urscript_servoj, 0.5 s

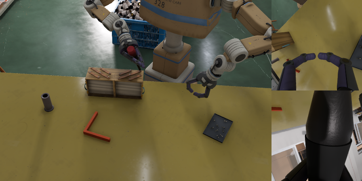R joints 62 24 -76 102 -12 -28 -1, 507 62 1021, 58 77 -26, -69 64 35, 0, tips 0 24 143, 0 31 158. L joints 69 63 -70 105 -73 6 48, 382 301 883, 9 -42 -90, -13 89 -43, 5, tips 0 11 129, 0 -10 129. Torso joints 495. Base. Camera 1282 576 1781, -60 -39 -70, -56 83 1
servoj([1.0794, 0.4134, -1.3207, 1.7806, -0.2017, -0.4842, -0.0126]) # right
rq_move(255) # right
set_thumb([0.000, 0.024, 0.143]) # right
set_index([0.000, 0.031, 0.158]) # right
servoj([1.2110, 1.0984, -1.2214, 1.8271, -1.2655, 0.1056, 0.8418]) # left
rq_move(246) # left
set_thumb([0.000, 0.011, 0.129]) # left
set_index([0.000, -0.010, 0.129]) # left
set_torso([0.495])
set_base([0.000, 0.000, 0.0000])

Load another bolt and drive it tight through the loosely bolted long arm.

servoj([1.1331, 0.3820, -1.3046, 1.7275, -0.2071, -0.4609, -0.0371]) # right
set_thumb([0.005, 0.060, 0.105]) # right
set_index([-0.005, -0.031, 0.136]) # right
servoj([1.3659, 1.0764, -1.5270, 1.6082, -1.2978, -0.0156, 1.3956]) # left
rq_move(243) # left
set_thumb([0.000, 0.011, 0.130]) # left
set_index([0.000, -0.011, 0.131]) # left
set_torso([0.498])
set_base([0.000, 0.000, -0.0001])
